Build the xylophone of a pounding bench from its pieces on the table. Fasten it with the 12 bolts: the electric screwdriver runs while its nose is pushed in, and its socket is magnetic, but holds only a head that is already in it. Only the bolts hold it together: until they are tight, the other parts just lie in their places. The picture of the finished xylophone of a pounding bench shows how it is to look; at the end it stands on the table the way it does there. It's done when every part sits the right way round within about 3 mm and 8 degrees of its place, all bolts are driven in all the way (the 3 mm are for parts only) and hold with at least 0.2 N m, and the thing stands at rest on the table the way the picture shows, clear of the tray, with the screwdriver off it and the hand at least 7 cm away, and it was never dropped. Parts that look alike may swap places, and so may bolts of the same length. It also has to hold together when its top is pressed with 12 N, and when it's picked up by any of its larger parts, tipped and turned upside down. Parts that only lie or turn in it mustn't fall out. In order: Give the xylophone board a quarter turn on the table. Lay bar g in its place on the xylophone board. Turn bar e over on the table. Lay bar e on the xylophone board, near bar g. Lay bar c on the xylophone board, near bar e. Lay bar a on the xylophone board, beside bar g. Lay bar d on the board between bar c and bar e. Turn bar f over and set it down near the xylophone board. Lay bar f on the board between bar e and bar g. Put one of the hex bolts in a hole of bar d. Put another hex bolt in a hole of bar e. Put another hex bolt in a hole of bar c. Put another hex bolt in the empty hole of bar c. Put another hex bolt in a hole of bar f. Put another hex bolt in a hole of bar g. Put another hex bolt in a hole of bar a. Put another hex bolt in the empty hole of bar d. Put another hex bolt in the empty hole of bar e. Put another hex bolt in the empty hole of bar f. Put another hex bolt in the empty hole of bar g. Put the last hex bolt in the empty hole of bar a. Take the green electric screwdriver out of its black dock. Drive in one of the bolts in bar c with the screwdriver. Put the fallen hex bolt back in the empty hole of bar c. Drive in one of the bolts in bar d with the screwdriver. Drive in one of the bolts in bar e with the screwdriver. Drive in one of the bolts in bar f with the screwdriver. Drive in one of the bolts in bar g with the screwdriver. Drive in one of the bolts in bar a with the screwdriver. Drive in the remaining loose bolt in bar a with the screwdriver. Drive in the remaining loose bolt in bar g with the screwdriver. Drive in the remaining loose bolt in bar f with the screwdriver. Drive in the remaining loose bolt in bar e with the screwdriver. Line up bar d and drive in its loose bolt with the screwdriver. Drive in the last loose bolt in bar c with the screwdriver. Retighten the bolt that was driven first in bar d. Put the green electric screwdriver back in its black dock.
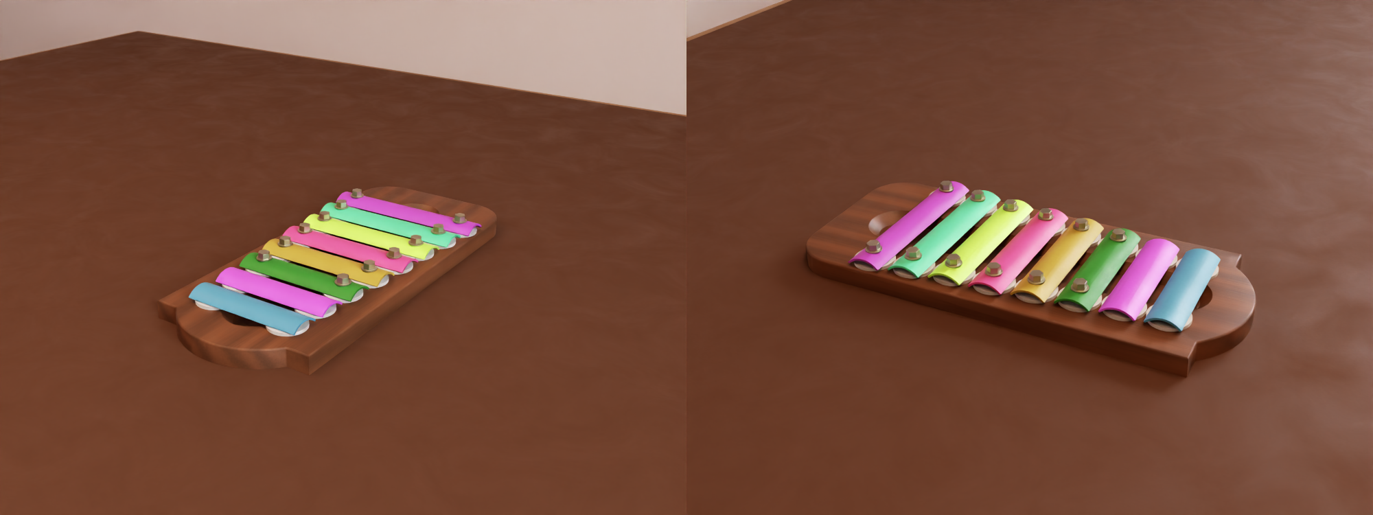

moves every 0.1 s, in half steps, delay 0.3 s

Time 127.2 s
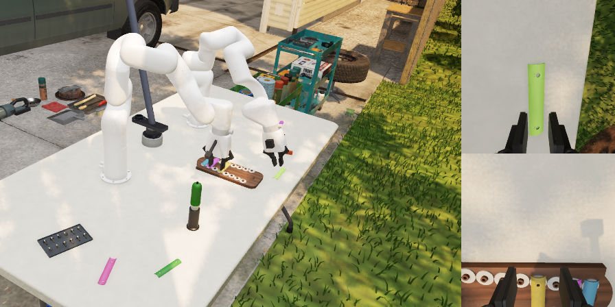C529 R513732633500600501409500541045e427612620 L583738662533593483583463458022e499624724

R594504512500502500503 L545496557515500531508
R603506514500502500497 L550494561518500534500
R608506515500502500494 L541502552517500532503
R609506516500502500500 L529514533511500524500
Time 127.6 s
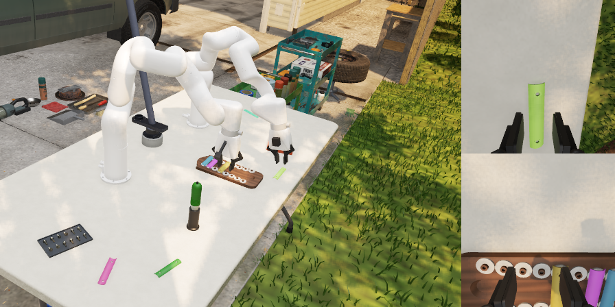C529 R525733634500600501409500542049e435614621 L589737669521597490587477456033e504624726

R605506514 L512530514507502514500
R604506512499502498500 L502532499
R607506513 L499522496501500502500
R604506515499502498500 L498512497
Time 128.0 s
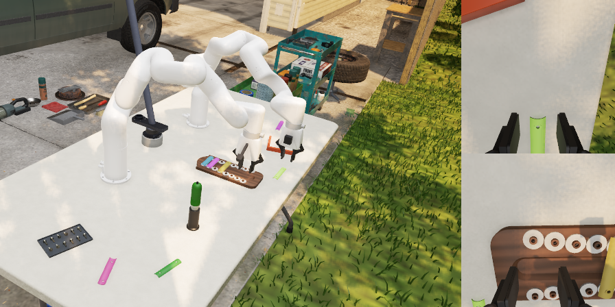C529 R548734637499600501410499543042e453624623 L596739678502600499589498455040e513628726

R595510514501502497503
R574522513502502499503
R550530515500502500503 L500500500
R527534516499500498496
